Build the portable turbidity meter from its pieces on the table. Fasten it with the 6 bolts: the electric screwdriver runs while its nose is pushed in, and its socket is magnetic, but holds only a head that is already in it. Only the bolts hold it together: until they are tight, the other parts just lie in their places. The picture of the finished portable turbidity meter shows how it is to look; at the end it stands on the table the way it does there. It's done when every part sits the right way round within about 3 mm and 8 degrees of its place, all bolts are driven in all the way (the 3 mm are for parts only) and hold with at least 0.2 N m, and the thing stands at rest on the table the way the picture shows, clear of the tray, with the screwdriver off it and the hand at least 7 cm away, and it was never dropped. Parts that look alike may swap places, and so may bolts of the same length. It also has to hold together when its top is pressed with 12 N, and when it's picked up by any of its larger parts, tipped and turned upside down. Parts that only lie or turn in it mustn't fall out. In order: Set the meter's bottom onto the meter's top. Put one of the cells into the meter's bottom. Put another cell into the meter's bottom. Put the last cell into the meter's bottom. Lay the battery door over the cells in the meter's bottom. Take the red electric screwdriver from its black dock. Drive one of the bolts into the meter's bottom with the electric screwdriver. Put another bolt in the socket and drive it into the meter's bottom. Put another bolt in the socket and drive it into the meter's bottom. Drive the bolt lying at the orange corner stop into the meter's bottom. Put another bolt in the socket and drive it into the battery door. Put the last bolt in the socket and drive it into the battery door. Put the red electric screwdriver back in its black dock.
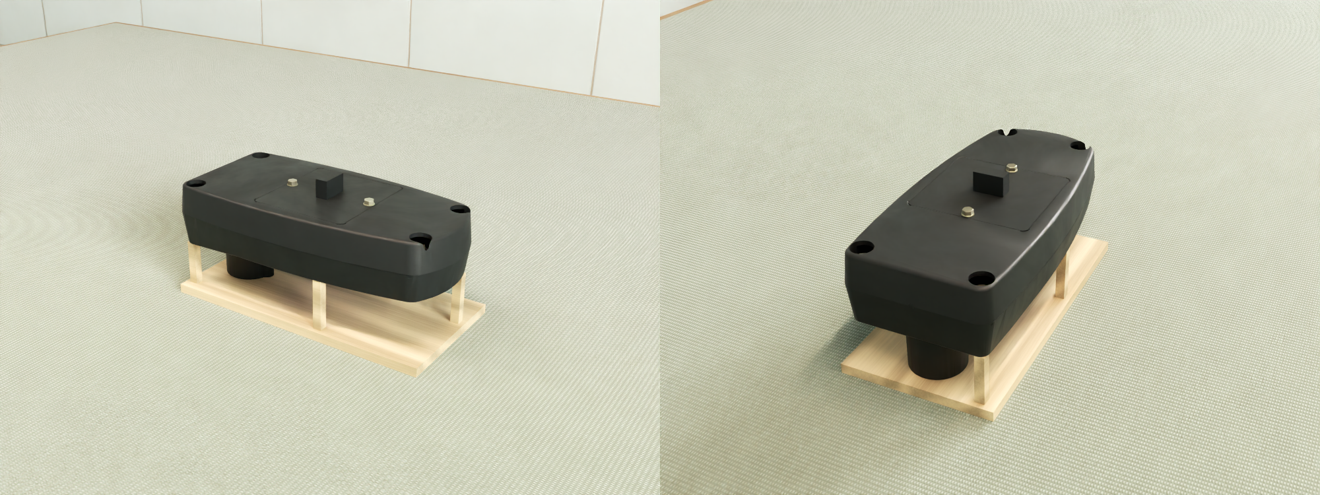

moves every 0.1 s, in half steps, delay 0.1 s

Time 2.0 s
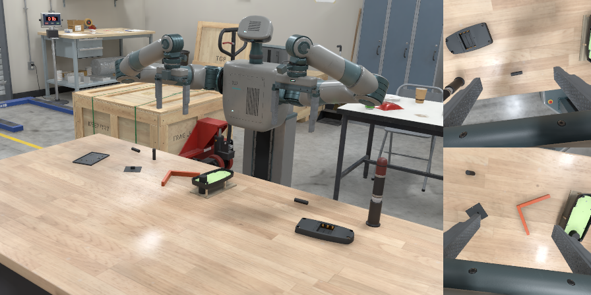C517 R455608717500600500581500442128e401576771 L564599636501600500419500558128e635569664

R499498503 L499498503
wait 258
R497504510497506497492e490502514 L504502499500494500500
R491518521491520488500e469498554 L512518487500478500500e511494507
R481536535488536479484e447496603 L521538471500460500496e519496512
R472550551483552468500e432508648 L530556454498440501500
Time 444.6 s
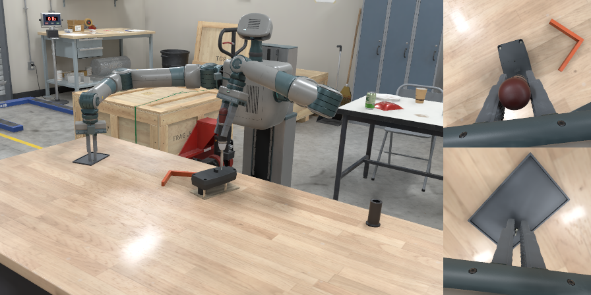C517 R364674746501600500596499530011e384597829 L504621679474595481443501582033e593578651

hold
hold
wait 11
R497494503
R492492507
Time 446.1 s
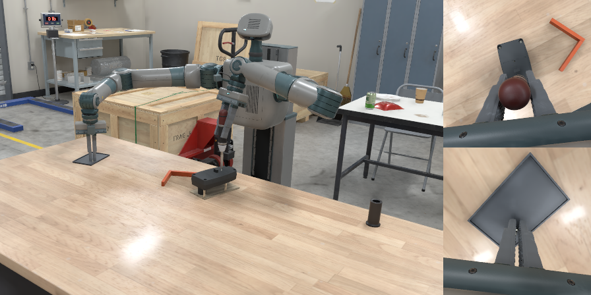C517 R364674746501600500596499530006e384597829 L504622679474595482443501582033e593579651

R489494511
R489498511
R492500507
R496500506501500502515
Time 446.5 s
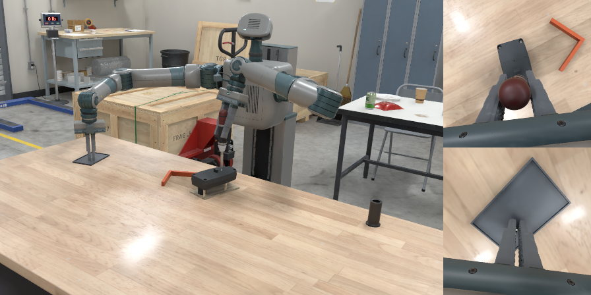C517 R362674747501600500596499530006e384597829 L504622679474595481443501582033e593579651

R499498503501500502505
hold
hold
hold
hold
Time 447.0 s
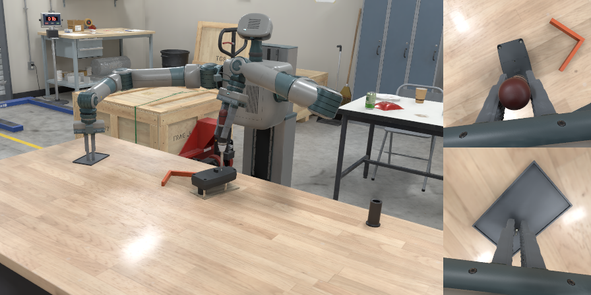C517 R362674747500600500596500530011e384597829 L504622679474595482443501582033e593579651

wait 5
Re504538499
hold
hold
L503496501
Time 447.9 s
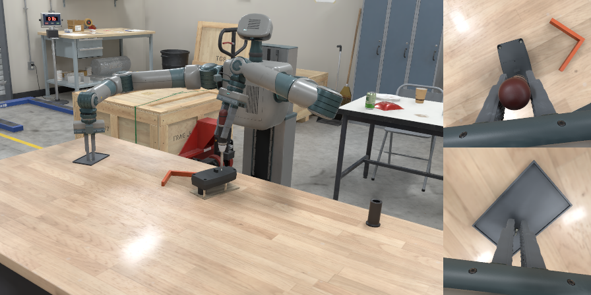C517 R362674747500600500596500530011e385601830 L504622679474595482443501582033e593579651

hold
hold
R504496494497500499500
R508496486
R510496477496502500500
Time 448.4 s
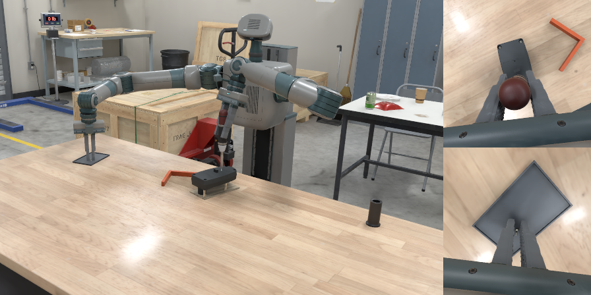C517 R362674747501600500596500530011e385602829 L504622679474595482443501582033e593579651

R512496474496502500500
R509498477496502500500
R507502485
hold
